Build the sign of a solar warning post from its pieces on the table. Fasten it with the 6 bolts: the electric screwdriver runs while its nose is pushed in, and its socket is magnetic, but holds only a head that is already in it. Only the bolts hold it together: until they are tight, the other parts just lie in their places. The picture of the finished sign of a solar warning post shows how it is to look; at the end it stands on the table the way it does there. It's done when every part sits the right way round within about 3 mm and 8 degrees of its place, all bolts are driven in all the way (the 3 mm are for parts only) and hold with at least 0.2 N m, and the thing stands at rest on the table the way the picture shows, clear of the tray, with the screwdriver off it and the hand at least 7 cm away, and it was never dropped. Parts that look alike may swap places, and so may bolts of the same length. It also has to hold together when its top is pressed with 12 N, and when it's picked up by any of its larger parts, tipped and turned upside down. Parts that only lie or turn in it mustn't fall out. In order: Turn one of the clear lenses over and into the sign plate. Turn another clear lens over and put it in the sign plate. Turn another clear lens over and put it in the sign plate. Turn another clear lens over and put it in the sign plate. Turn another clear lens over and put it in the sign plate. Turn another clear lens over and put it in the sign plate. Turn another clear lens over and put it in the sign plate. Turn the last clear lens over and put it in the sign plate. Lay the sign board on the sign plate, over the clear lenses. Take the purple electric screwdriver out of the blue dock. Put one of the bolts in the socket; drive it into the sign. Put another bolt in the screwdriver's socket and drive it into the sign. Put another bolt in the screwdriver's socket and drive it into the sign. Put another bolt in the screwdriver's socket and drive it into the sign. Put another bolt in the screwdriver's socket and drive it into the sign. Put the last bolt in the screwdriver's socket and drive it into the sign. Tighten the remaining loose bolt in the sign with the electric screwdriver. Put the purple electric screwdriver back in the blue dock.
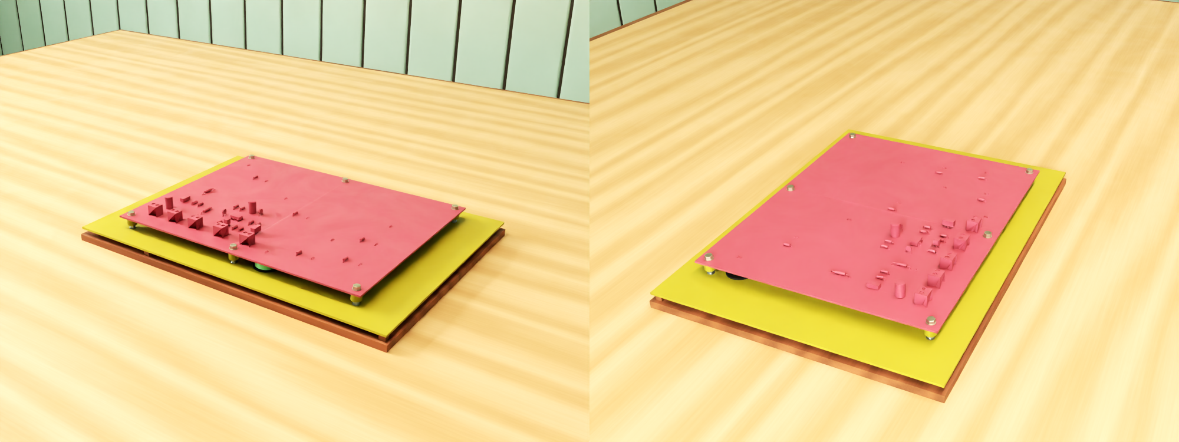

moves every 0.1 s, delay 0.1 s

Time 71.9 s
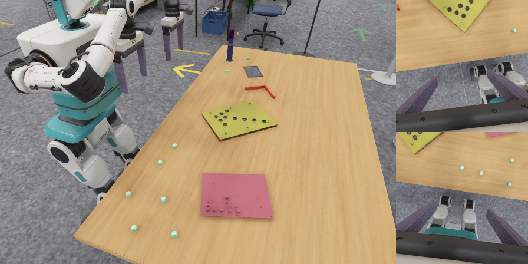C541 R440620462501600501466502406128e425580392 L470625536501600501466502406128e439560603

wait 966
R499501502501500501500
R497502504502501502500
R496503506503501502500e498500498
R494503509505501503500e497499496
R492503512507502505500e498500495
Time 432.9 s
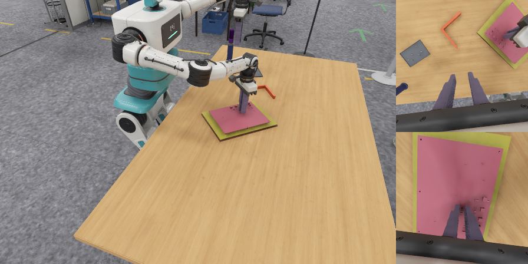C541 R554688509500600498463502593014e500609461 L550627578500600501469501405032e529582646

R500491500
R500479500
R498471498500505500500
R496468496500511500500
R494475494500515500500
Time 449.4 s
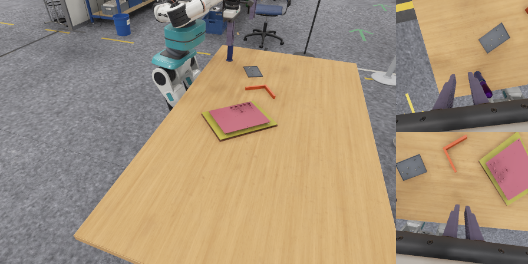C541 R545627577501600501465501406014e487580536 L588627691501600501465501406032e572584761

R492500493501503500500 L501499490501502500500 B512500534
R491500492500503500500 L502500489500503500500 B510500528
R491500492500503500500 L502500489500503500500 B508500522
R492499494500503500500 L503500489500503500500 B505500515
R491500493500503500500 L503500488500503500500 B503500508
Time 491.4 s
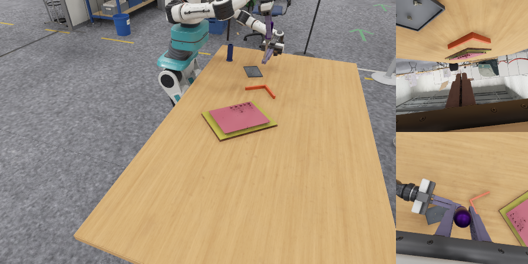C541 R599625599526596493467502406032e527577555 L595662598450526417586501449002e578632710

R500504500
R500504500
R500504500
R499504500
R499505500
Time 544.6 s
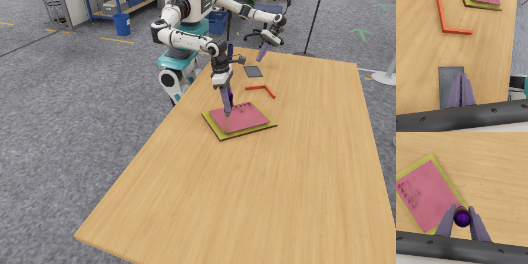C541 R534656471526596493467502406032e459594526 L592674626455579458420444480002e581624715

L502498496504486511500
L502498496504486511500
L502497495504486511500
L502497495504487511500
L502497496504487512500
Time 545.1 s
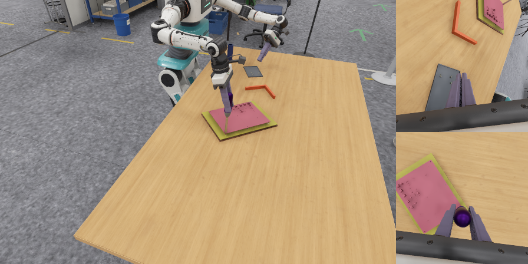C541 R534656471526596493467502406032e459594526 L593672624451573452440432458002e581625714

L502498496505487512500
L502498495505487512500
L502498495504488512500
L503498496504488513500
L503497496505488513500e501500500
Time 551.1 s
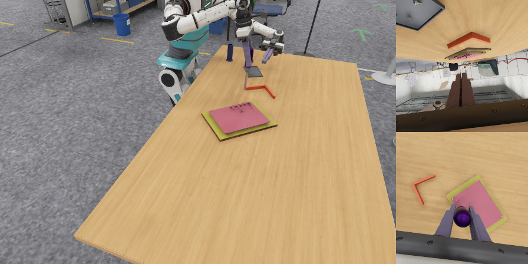C541 R563629530525596492467501406032e477590525 L595661598451526417586501449002e575634708

R523489543
R522489543
R522488543
R521488543e534490513
R521489543
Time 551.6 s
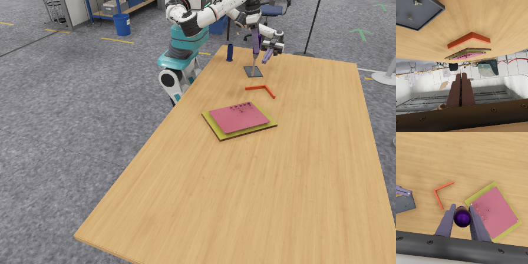C541 R576623555525596493467501406032e497585531 L595661598451526417586501449002e575635709

R522488543
R523488543
R523489543
R523489544e532487526
R522491543
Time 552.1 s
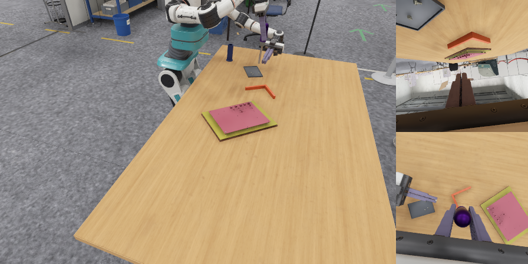C541 R588617579525597493467501406032e517579544 L595661598451526417586501449002e575635709

R521495543
R519499537
R513502526
R507502515
R503501507
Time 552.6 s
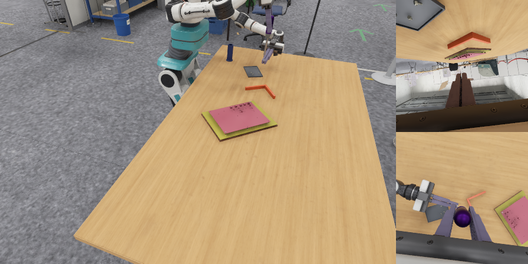C541 R598616597525597493467501406032e528576555 L595661598451526417586501449002e575635709

R502500503
R501500502
hold
hold
hold
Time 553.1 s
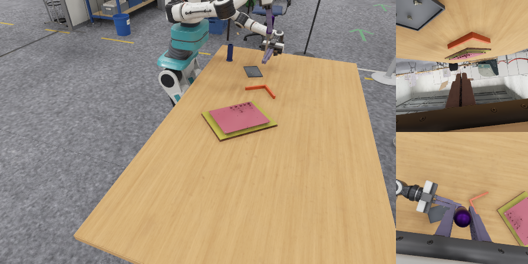C541 R599617600525596493467502406032e529577557 L595661598451526417586501449002e575635709

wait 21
R500500500
R500505499
R500511499
R500513499
R499510499
R499506500
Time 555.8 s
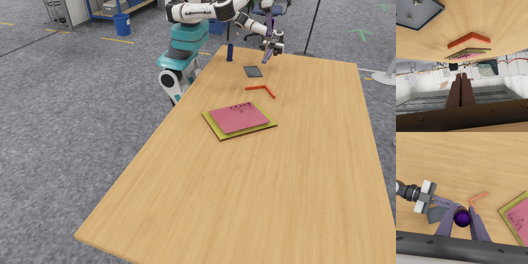C541 R599622599525596493467502406032e529580555 L595661598451526417586501449002e575635709

R500504501
R500503501
R500502500e499498499
R500502500
R499502500
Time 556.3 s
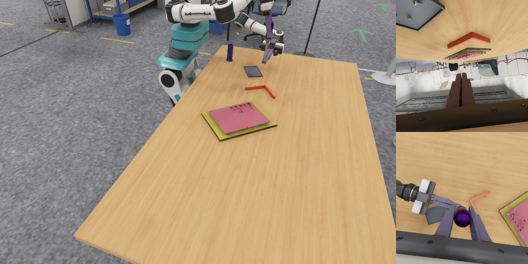C541 R599624599525596493467502406032e528580555 L595661598451526417586501449002e575635709

R499503500
R500503500
R500503500
R500504500
hold
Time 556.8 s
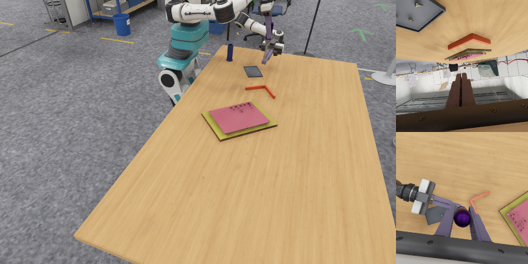C541 R599625599525596493467502406032e528580555 L595662598451527417586501449002e575635709

R500504500
L500496500498500501500
R500504500 L500496500497500502500
R499504500 L499497499496500503500
L499498498494500503500
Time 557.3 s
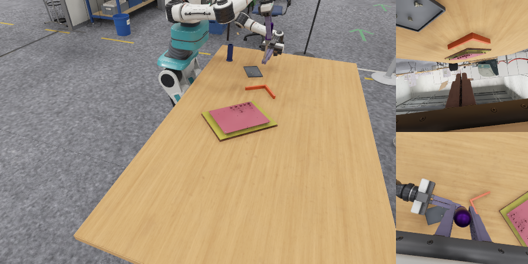C541 R599625599525596493467502405032e528581555 L595662598451525417586502449002e575635709

R500504500 L500498499492500504500
L499499499492500504500
R500504500 L499498498492500504500
L499498498492500504500
L499498499493500505500
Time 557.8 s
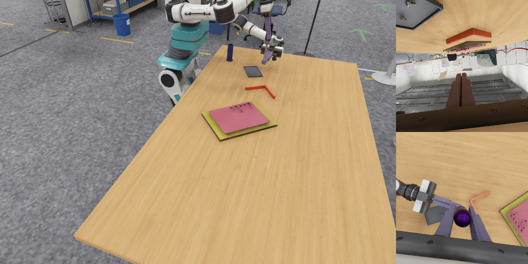C541 R599626599525596492467501405032e528581555 L595661597449509414586501449002e572638702

L499498499494500504500
L500497499495500502500
hold
L500498499499500500504
L500498500500500500504
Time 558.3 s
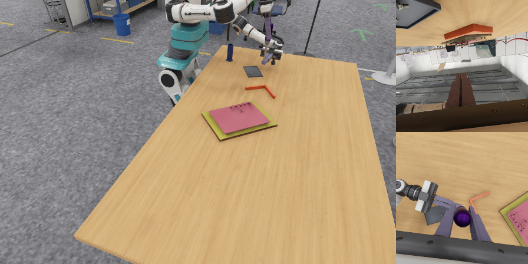C541 R599626599526596493467501405032e528581554 L595661597449501414586501449003e571638699

hold
hold
R500501500
R500499500 L500498500499500501504
hold
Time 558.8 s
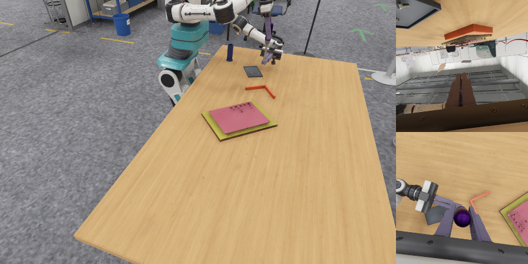C541 R599626599526596493467502405032e528581555 L595661597449501414586501449002e571638699

hold
hold
hold
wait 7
L500499500499500500514
L500499500499500500511
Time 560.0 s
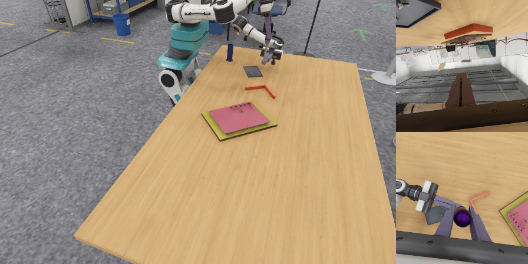C541 R599626599526596493467502405032e528581555 L595661597449501414586501449002e571638699

hold
hold
hold
R500495500 L503504507
R499492500 L509505517501500500496
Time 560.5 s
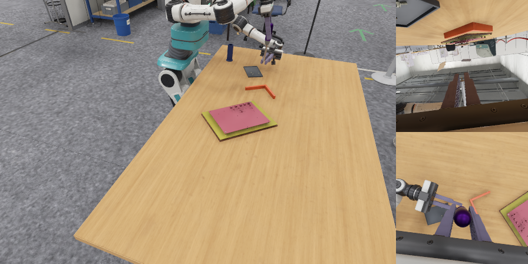C541 R599626599525596493467502406032e528581555 L595661598449500414586501449013e571638698

R497491497 L512504524500501496500
R493493494 L512503526499503492500
R489497489 L506502518499504488500
R486500486 L499503508498506484500
R484502484 L495504503498507483500
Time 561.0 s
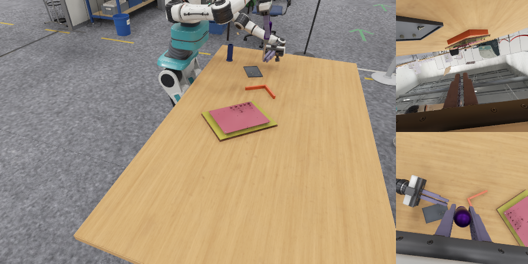C541 R594624595526596493467502405032e524581550 L599663609444508417581485444007e574633700

R484503483 L495503501498506483500
R485503484 L496504502498506483500
R485502484 L496504502498507483500
R485503483e483501485 L496504502498507483500e504494507
R485503483 L495504502498506483500
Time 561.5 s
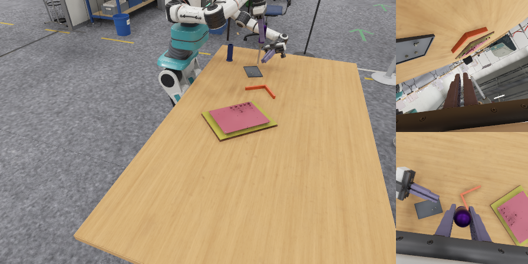C541 R587625586526596493467502406032e517583543 L596665609440522423566460436007e576632700

R484502484 L496504502498507483500
R484503484 L496504502498508483500
R484503483 L496503501498508484500
R485502484 L496503502498508484500
R485502484 L496503502497508484500
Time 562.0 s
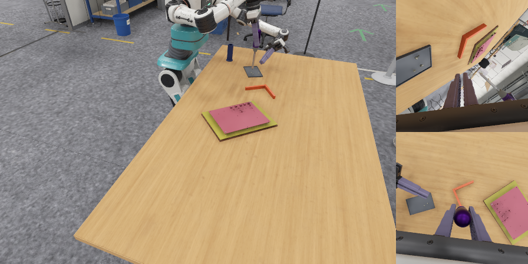C541 R578627577526596493467502406032e507585536 L594668611439539431540440431007e577630704

R485503483 L497504502497509484500
R484503483 L497504502498509485500
R484503484 L497503503498509485500
R484502484 L497504503497510485500
R484502484 L497503502497511485500
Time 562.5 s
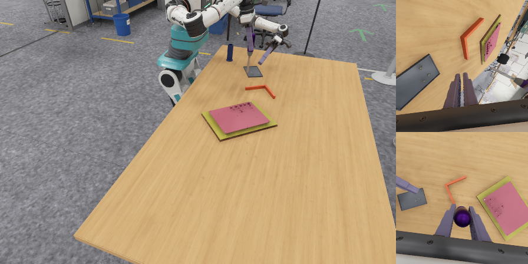C541 R568629567526596493467502405032e493588529 L592671613442555440504428431007e579628707

R485503484e477500493 L497503502498511485500
R485503484 L497503502498511486500
R485502484 L497503502498511486500
R484503483 L497503502498511486500
R484502483 L497503503498512486500
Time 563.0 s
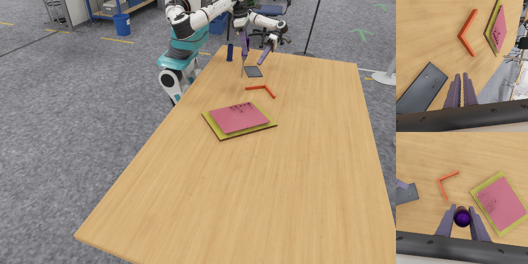C541 R560632557526596493467502405032e480589526 L590673614448568449469429437007e580626707

R484502484 L497503503499512487500
R485503484 L498503503499512487500
R485503484 L498503502498513487500e503492500
R485503484 L498503502499513487500
R484503484 L498503503499513488500
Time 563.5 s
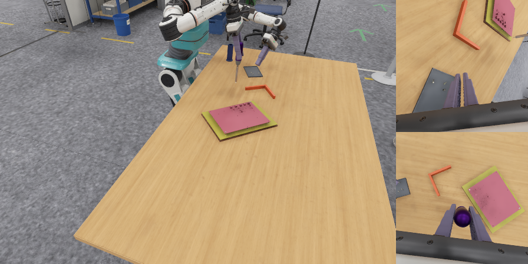C541 R551633548526596493467502405032e467590525 L589675616456580459437440451007e581622707

R484503483 L497503503499514489500
R484502483 L497502502499514489500
R484502484 L498502502500514488500
R484502484 L498502503500515488500
R485502483 L497502503500515489500
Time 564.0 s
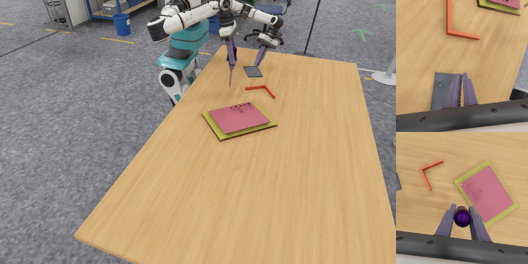C541 R543635540526596493467502405032e457591526 L588677617464588468416455470007e582621706

R485503483 L498503502500515490500
R485503484 L498503502501515490500
R484503484 L498502502501515490500
R484502483 L497502503501516491500
R484502483 L498502503501516491500
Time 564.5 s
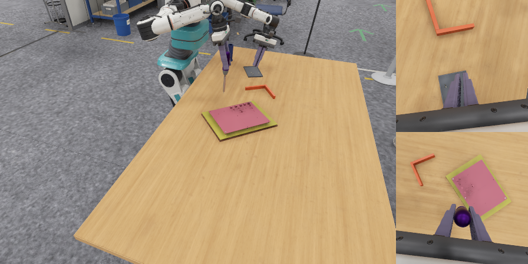C541 R535637530526596493467502405032e445591529 L587678619474594478404473497007e582618704

R485503484 L498502502502516491500
R485503484 L498502502502516492500
R484502484 L498502502502516492500
R483502484 L498502503502516492500e501492494
R484503483e487503506 L498501503503516492500
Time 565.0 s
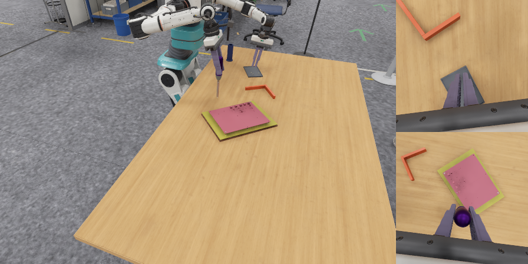C541 R526639521526596493467502406032e436591532 L587680620485598488404488527007e583616701

R485503483 L498501502503516493500
R487504485 L498502502503516493500
R489506488 L499501502503516493500
R491509492 L499507502503515494500
R495510495 L499514501503513494500
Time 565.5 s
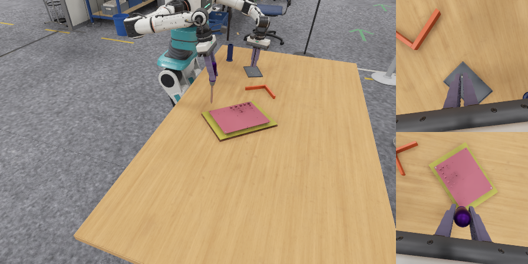C541 R518643513526596493467502406032e429591536 L586681622497600497418499557007e583613697

R498509498 L499518501502509496500e498502497
R499506500 L499518501500504498500
R500502500 L500514501
R500501500 L500508500500500500500
L500503500
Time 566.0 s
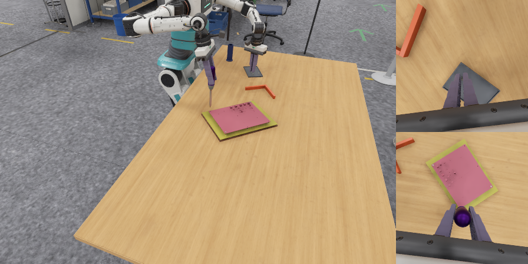C541 R518646512526596493467502406032e428591537 L586689622501600499423502564007e582615696

hold
L500500500
hold
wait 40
R500500500 L500501500500500500505
R501505500 L502507502
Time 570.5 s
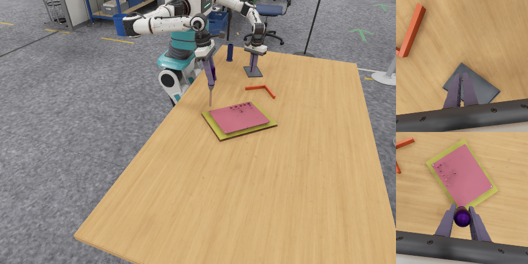C541 R518647512526596493467502406032e428591537 L586690622501600499423502564007e582615696

R501510500 L504512504
R500510500 L504511504
R499507500 L502508503
R500505500 L501506501
R500503500 L500504500
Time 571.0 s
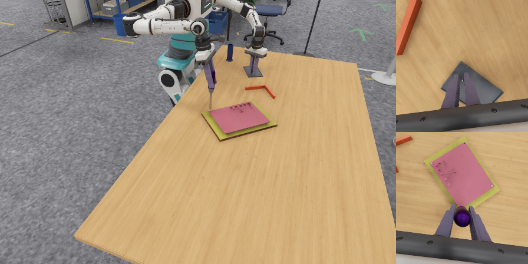C541 R518651512526596493467502406032e427590537 L588695623501600499423502564012e581618697

R500502500 L500503500
L500502500500500500496
R500500500
R500500500
R500501501 L500501500500500500497
